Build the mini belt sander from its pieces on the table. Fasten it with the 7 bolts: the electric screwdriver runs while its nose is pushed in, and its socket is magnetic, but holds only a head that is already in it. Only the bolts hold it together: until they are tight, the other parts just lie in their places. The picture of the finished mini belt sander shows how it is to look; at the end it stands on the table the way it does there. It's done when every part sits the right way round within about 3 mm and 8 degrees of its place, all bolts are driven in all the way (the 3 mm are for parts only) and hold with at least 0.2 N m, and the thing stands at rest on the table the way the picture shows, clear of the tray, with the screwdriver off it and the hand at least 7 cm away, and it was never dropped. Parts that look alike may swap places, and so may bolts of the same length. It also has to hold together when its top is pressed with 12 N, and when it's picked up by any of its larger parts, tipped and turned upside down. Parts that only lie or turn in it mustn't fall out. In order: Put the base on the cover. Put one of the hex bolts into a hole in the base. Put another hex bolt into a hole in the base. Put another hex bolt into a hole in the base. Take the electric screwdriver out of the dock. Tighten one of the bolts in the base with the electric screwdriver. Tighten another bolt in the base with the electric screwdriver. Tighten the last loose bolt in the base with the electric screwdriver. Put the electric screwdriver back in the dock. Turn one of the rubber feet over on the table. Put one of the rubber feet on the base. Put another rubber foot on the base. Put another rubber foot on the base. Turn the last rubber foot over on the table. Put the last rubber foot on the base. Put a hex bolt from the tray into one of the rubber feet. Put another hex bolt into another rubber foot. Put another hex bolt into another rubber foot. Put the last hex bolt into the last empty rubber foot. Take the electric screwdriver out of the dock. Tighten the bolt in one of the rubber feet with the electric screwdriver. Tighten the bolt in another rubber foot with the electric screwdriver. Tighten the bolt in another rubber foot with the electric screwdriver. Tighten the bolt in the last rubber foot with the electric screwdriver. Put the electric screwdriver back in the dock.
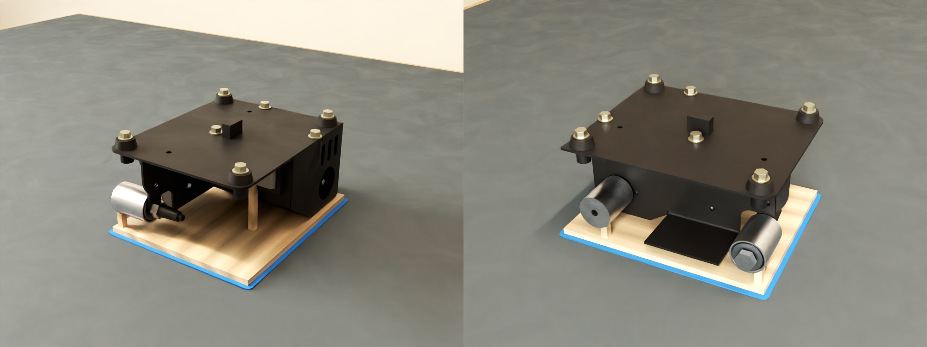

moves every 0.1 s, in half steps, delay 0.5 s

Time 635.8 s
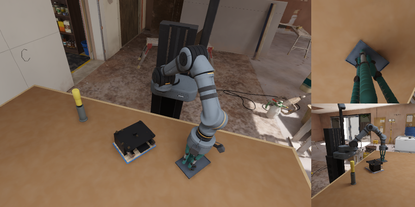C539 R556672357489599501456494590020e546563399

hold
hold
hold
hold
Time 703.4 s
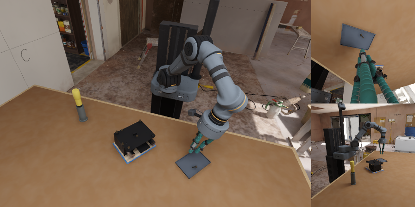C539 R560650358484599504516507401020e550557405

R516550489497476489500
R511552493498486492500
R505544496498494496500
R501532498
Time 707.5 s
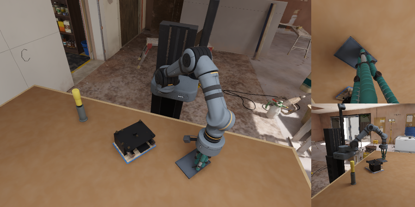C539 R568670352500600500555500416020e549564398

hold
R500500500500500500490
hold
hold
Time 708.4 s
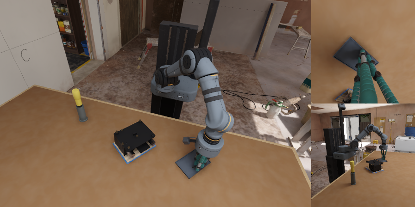C539 R568673353500600500555500416016e549565397

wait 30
R500490500
R499476502
R497454501501504503500
R496438502500510504500
R492440502499520509500
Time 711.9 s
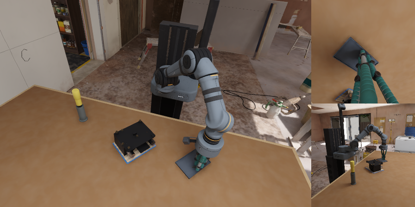C539 R568672353500600500555500416015e549565397

R486454501497528512500
R483470502495532516500
R482480503494534518500
R482486503493534517500
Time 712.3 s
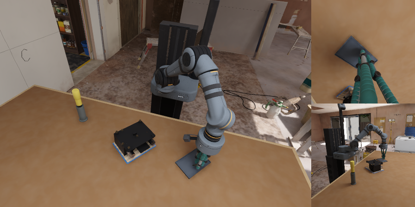C539 R568667353500600500554500416015e549563399

R480490502493534517500
R479492504492534514500
R479492504491534516500
R478492506489532515500
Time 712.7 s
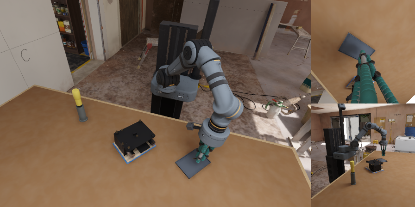C539 R565656353490599498534502406015e551558404

R479492504489532515500
R478492506487532514500
R477494507486532515500
R478494506485532514500
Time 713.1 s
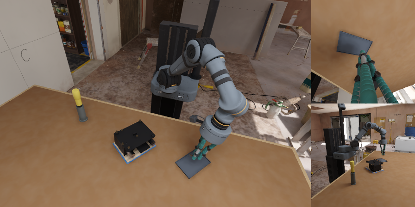C539 R561654354480598497512499401015e553558405

R478492506485532514500
R477492507485530514500
R475492506483530513500
R478492506481530512500
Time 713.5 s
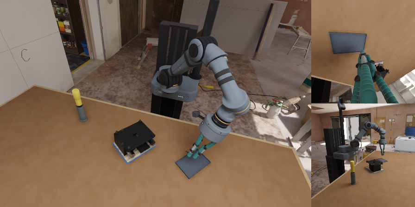C539 R556652355469595495488491401015e555557406

R478492506480530514500
R477494507480530514500
R474494508480528514500
R474492508479528513500
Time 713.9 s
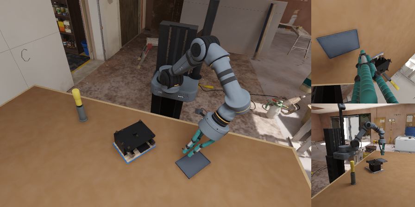C539 R552651356458590493467478408015e557556407

R476492509477528512500
R477492512477526512500
R477492512477526512500
R478492510477526512500
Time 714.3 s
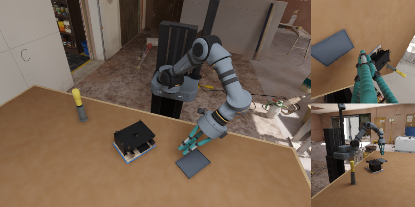C539 R546649358446584491449459424015e560556408

R477492512475526511500
R478492510474524513500
R477490512472524512500
R479492513472522512500
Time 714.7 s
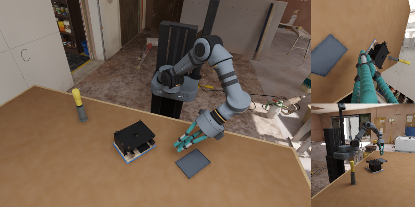C539 R541648360438578489441445441015e561556409

R478492515472522512500e501508498
R479492516472522512500
R478492515471522511500
R479492516471520511500
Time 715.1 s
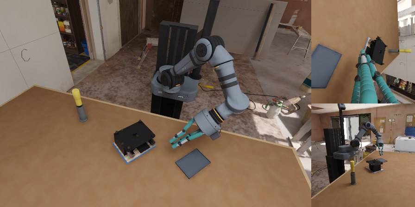C539 R536646363429569487437429468015e563557409

R481494517471518511500
R481494517469518510500
R483494518469518510500
R482494519468516511500
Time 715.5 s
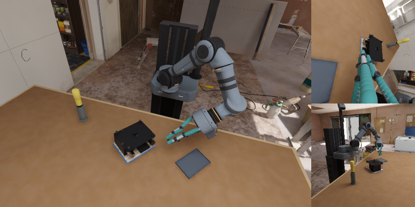C539 R531644366421560486440420494015e564559409

R483496518468516511500
R483496518466514510500
R484496519467514509500
R483498520467512509500
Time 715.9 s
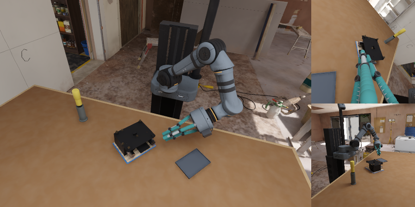C539 R527642369415550485448417521015e565560409

R483500520466512510500
R483502520466512510500
R484502519466510510500
R484504519467508509500
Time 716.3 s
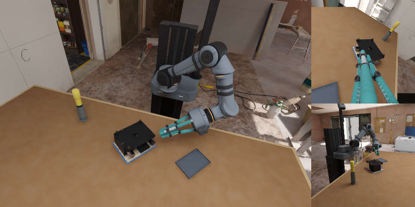C539 R524642373410541484457421544015e568563408

R485508517471508506500
R489516515476506505500
R492524509482504503500
R495524504
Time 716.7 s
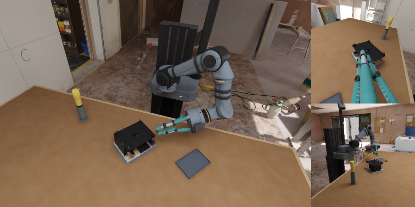C539 R520641377406529483467432566015e571567408

R497518501497502501500
R500510500
hold
hold
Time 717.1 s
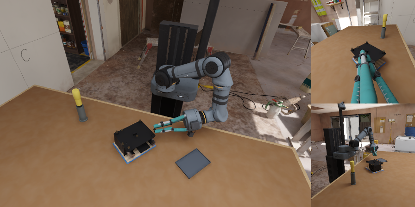C539 R517644381403519483475448581015e575575406

hold
hold
hold
hold
